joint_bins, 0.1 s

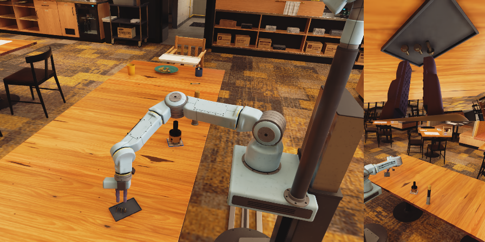R joints 14 87 69 85 -91 66 -58, 593 258 52, -7 28 -96, -97 -24 0, 17. Torso joints 583. Base. Camera 219 992 881, 17 -85 -49, -97 -22 4

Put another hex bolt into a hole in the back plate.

128 128 128 128 128 127 129 59 128 128 128 128
